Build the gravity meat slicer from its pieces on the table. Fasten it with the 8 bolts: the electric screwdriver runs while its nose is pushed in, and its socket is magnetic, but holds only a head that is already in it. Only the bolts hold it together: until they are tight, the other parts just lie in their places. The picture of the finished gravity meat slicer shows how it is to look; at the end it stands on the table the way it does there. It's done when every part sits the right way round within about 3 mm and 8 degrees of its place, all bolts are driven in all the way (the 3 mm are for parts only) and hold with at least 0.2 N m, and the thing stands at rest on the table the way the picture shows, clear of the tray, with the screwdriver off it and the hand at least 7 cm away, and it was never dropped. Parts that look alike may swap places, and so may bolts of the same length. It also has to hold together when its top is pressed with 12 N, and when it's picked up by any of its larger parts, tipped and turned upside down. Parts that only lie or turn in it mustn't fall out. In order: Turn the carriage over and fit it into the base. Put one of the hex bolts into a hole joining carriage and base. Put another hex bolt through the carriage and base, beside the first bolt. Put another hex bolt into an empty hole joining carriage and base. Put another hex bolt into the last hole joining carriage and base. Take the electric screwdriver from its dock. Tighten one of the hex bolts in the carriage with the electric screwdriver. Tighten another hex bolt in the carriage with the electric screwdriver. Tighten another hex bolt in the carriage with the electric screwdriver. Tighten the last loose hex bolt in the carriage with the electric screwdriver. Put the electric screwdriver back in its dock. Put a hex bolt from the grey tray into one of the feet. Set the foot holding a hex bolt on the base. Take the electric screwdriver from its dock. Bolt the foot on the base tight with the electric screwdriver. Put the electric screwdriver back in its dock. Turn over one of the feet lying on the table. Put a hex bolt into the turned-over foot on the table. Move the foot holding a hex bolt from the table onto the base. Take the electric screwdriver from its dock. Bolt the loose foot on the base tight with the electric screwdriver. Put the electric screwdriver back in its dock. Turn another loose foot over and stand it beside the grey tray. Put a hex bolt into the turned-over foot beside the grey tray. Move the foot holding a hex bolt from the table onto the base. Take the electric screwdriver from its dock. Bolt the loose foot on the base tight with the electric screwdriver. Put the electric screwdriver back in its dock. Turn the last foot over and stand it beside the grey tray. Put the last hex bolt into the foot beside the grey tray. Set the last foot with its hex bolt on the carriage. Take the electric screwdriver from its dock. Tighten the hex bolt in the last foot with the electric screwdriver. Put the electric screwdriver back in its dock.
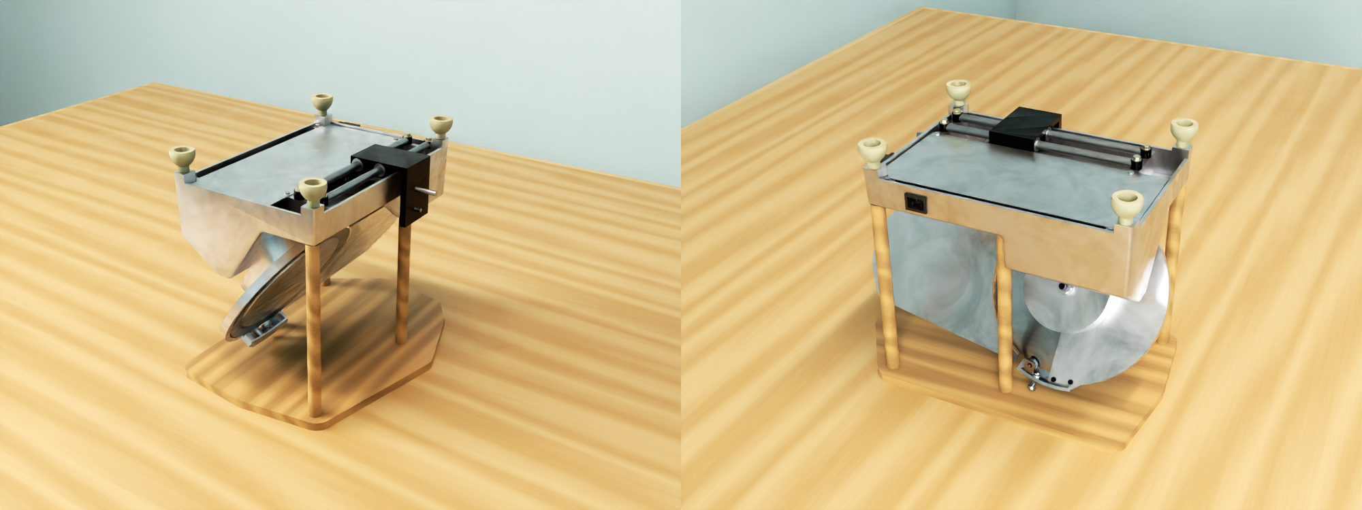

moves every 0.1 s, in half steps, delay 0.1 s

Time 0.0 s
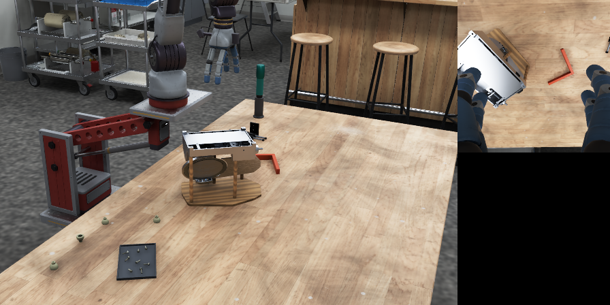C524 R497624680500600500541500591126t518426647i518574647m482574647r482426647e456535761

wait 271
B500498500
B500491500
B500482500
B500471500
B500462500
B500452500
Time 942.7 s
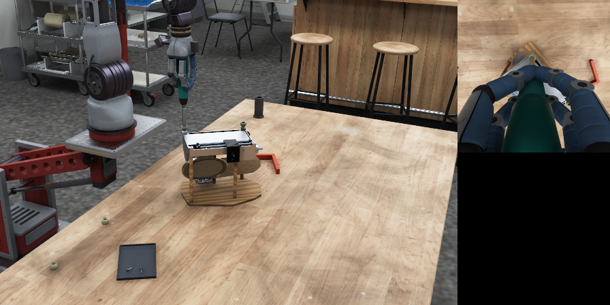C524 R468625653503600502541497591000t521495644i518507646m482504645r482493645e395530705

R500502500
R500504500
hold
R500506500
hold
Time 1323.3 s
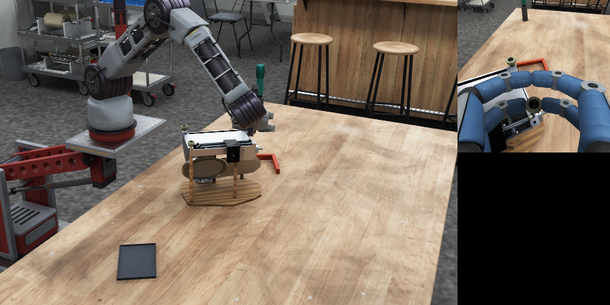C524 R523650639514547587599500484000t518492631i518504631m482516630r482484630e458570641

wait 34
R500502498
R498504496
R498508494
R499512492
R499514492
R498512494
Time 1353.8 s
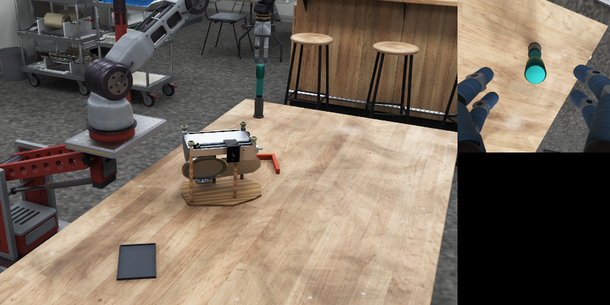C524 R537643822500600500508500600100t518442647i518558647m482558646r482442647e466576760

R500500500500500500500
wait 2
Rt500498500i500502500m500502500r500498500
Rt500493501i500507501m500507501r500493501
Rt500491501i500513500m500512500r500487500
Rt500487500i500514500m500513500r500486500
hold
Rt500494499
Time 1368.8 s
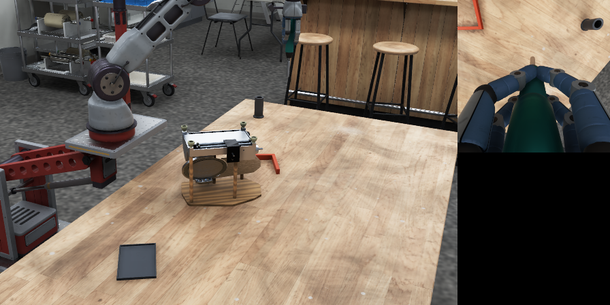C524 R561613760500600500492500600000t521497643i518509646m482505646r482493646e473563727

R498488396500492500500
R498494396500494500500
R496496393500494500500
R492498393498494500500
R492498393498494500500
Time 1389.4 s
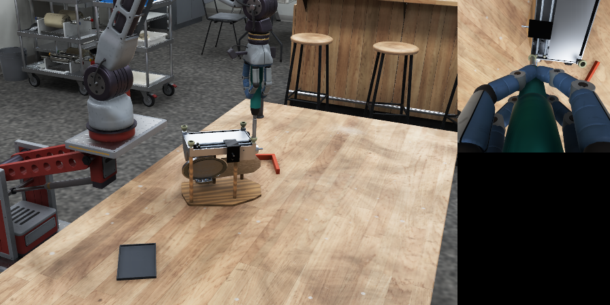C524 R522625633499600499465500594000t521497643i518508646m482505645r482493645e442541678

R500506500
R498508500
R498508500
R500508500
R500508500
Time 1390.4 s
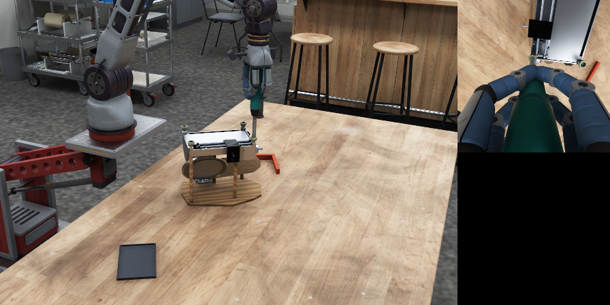C524 R522626633499600499465500593000t521497643i518508646m482505645r482493645e442541678

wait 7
R500504500
R500506500
R500508500
hold
hold
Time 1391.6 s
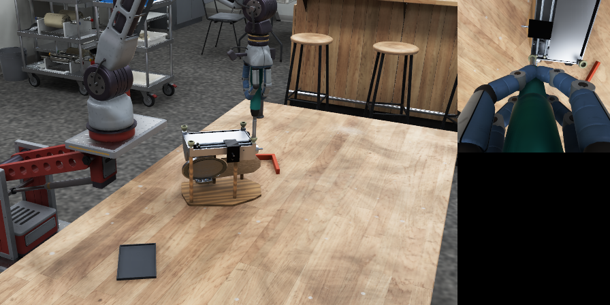C524 R522626633499600500465500594000t521497643i518508646m482505645r482493645e442541678

R500506500
R500508500
hold
hold
hold
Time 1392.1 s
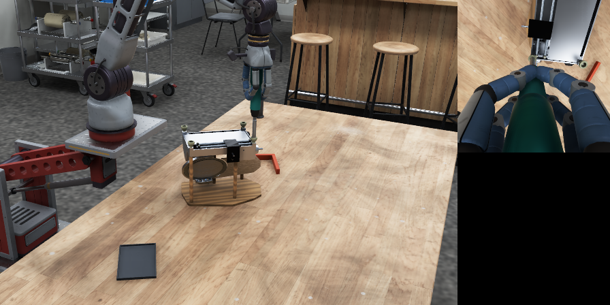C524 R522627633499600500465500593000t521497643i518508646m482505645r482493645e442541678

R500508500
hold
hold
hold
R500508500
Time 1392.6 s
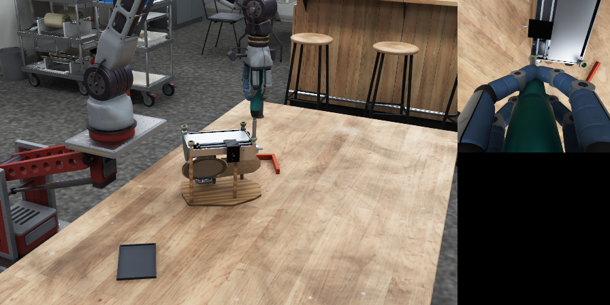C524 R522627633499600499465500593000t521497643i518508646m482505645r482493645e442541678

hold
hold
hold
R498508500
hold
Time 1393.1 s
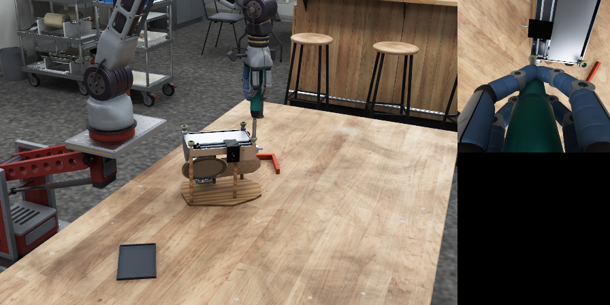C524 R522627633499600499465500593000t521497643i518508646m482505645r482493645e443541678

hold
R500508500
hold
hold
hold
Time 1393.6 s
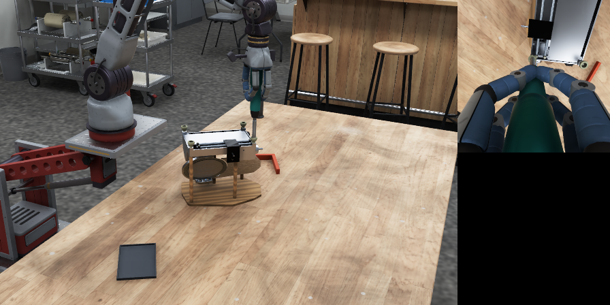C524 R522627633499600500465500593000t521497643i518508646m482505645r482493645e442541678

hold
R500508500
hold
hold
hold
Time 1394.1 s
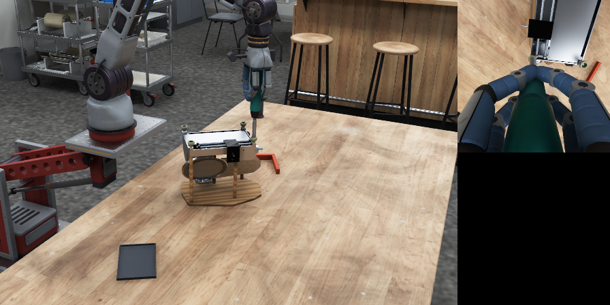C524 R522627633499600500465500593000t521497643i518508646m482505645r482493645e443541678

R500508500
hold
hold
hold
R500508500
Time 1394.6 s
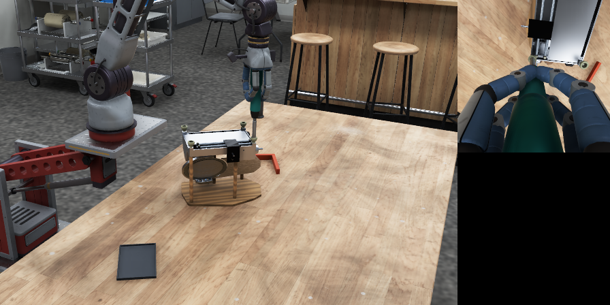C524 R522628633499600500465500593000t521497643i518508646m482505645r482493645e443541678

hold
hold
hold
R500508500
hold
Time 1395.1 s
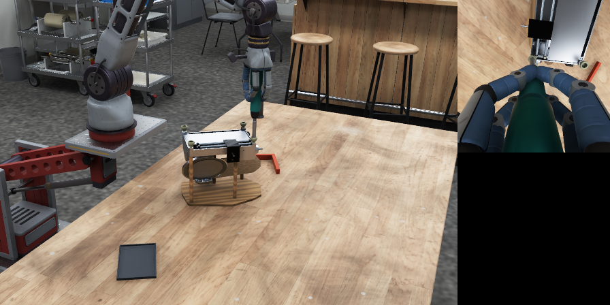C524 R522628633499600500465500593000t521497643i518508646m482505645r482493645e443541678

hold
hold
R500508502
hold
R498508500
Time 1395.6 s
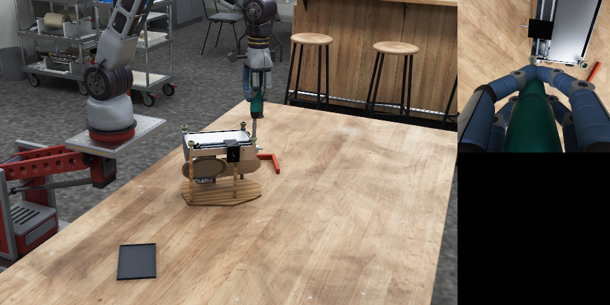C524 R522628633499600499464500593000t521497643i518508646m482505645r482494645e443541678

hold
hold
R500508500
hold
hold
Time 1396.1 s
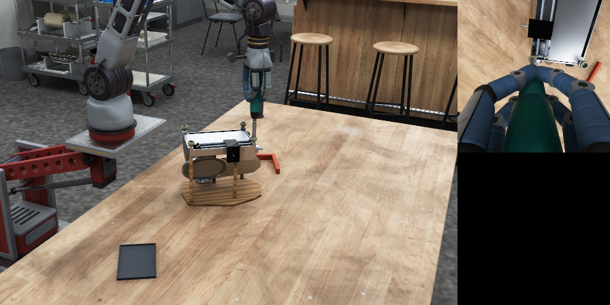C524 R522628633500600499464500593000t521497643i518508646m482505645r482494645e442541678

hold
hold
hold
hold
hold
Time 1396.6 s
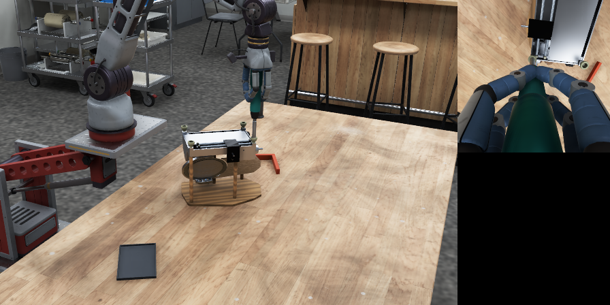C524 R522628633500600499464500593000t521497643i518508646m482505645r482494645e442541678

hold
hold
hold
R500506500
R500504500
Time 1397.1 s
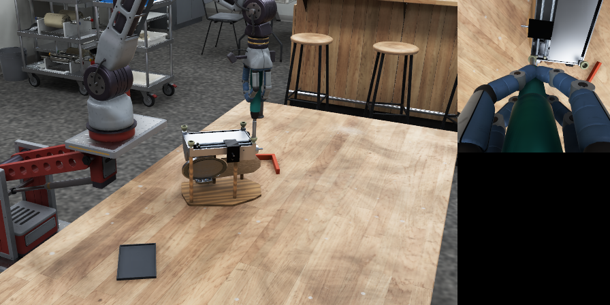C524 R522628633500600499464500593000t521497643i518508646m482505645r482494645e442541678

R500500500
R500498500
R500496500
R500494500
R498492500
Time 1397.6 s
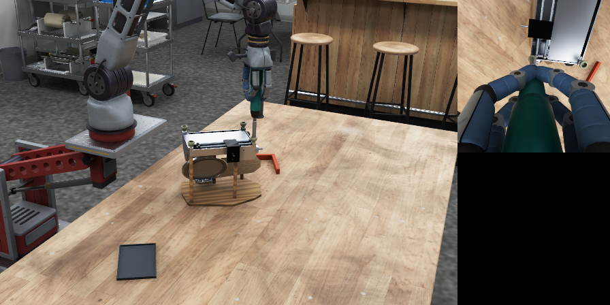C524 R522627633499600500464500593000t521497643i518508646m482505645r482494645e442541678

R498488500
R500484500
R500484500500500500500
R500492500
hold
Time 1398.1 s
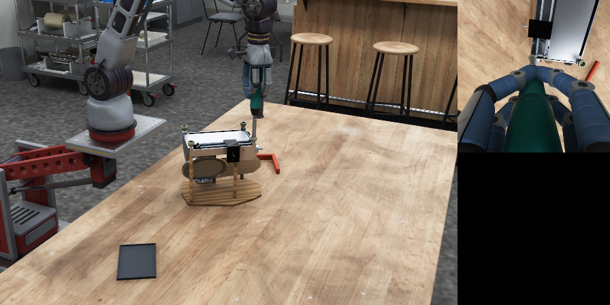C524 R522625633499600500464500593000t521497643i518508646m482505645r482494645e442541678

hold
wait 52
R500496500
R500494500
R500492502
R500486502
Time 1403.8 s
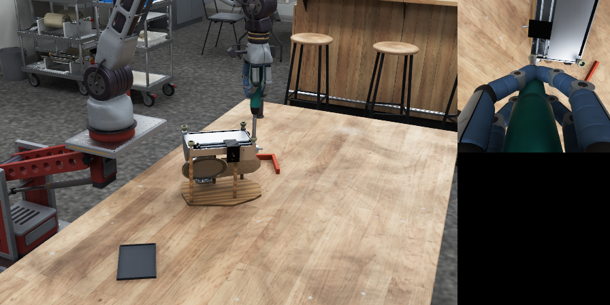C524 R522624633499600500464500593000t521497643i518508646m482505645r482494645e442541678

R500482504
R505478508500502500500
R513478517500506500500
R524478532500510500500
R532482547500512500500
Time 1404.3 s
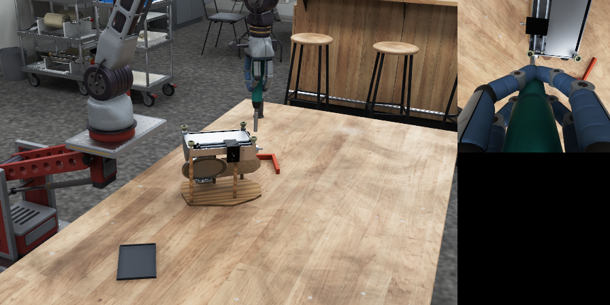C524 R523620635499600500467500594000t521497643i518508646m482505645r482494645e442541679

R545486566500516500500
R550488576500520500500
R556486585502522500500
R557486587502522498500
R561488587500522498500
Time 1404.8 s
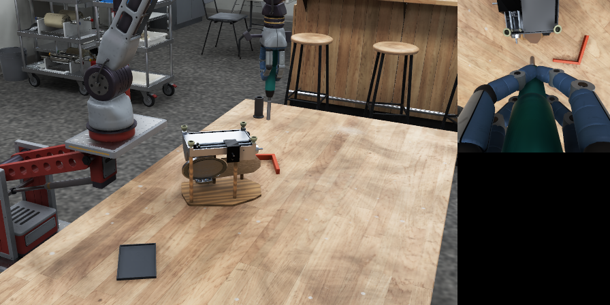C524 R537617655500600500484500599000t521497643i518508646m482505645r482494645e448543685

R559488589500524500500
R559488589500524500500
R557490589500522500500
R555492591500522498500
R547496592502522498500
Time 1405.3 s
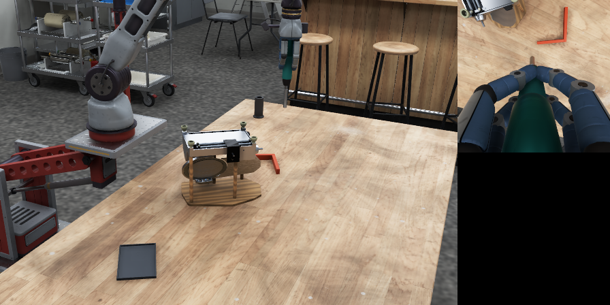C524 R550614676499600499502501600000t521497643i518508646m482505645r482494645e456546691

R536494597502522498500
R528494599502522500500
R520496602500522500500
R516498602500524500500
R512496605500524500500
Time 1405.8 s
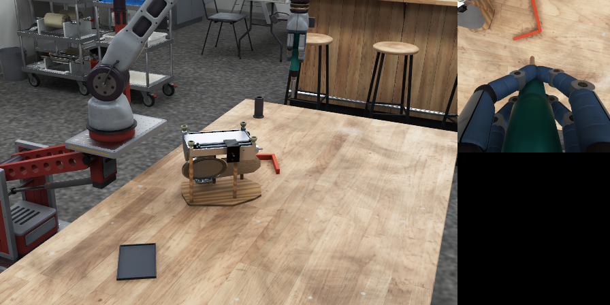C524 R558614703500600500524500597000t521497643i518508646m482505645r482494645e464551702

R510500607502522500500
R510500607502522500500
R510500605500522500500
R512498605500522498500
R512500605500522498500
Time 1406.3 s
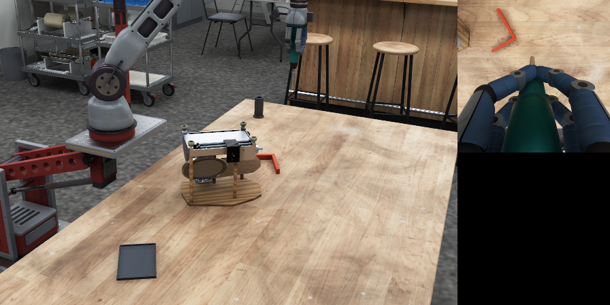C524 R561614730500600500543500590000t521497643i518508646m482505645r482494645e468555714

R510500605502524500500
R508504605502524500500
R502504606500522500500
R498508606500522500500
R490518604500524500500
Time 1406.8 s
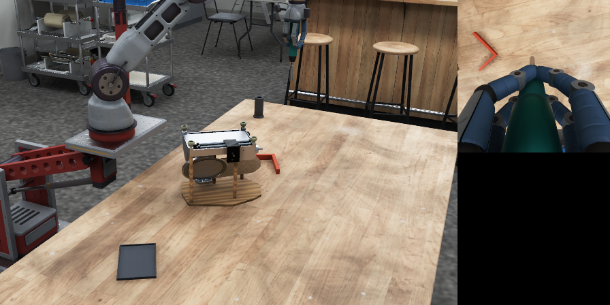C524 R562615755500600500559500581000t521497643i518508646m482504645r482494645e472561724

R480526599500524500500
R472534596500522500500
R469540592502522500500
R467544590502522498500
R465544588500524498500
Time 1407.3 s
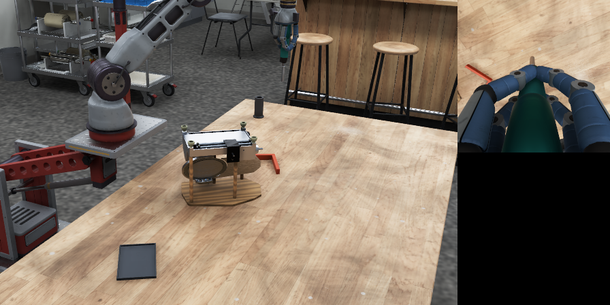C524 R556624779500600500574500567000t521497643i518508646m482504645r482494645e472566736

R465544588500524500500
R467542588502522500500
R465544588502522500500
R461546587500522500500
R461546585500522500500
